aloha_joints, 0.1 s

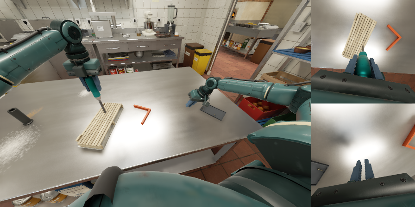R joints 75 74 -92 88 100 -52 20, 498 -411 67, 31 28 -91, 15 93 33, 11. L joints 93 14 -73 60 84 -106 31, 571 89 272, 1 0 -100, -27 -96 0, 35. Torso joints 357. Base. Head -21 42. Camera 108 -30 531, 69 -26 -67, -35 -93 0
[1.632, 0.239, -1.283, 1.053, 1.461, -1.855, 0.533, 0.31, 1.310, 1.294, -1.610, 1.540, 1.748, -0.905, 0.347, 0.10, 0.357, 0.000, 0.000, 0.000, -0.363, 0.733]

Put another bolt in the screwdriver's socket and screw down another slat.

[1.633, 0.238, -1.282, 1.051, 1.462, -1.857, 0.532, 0.00, 1.289, 1.341, -1.591, 1.482, 1.730, -0.929, 0.076, 0.10, 0.357, 0.000, 0.000, 0.000, -0.362, 0.733]
